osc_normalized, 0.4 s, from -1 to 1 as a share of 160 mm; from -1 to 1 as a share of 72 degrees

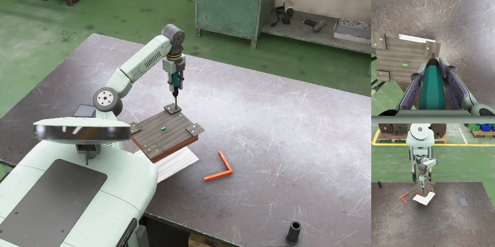R 810 42 326, -1 -1 -100, 93 -37 -1, 27. Base. Camera -470 -560 1448, 67 29 -69, 39 -92 -1

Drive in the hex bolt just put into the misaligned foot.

[0.001, 0.000, 0.035, 0.000, 0.000, 0.000, 0.99, 0.000, 0.000, 0.000]
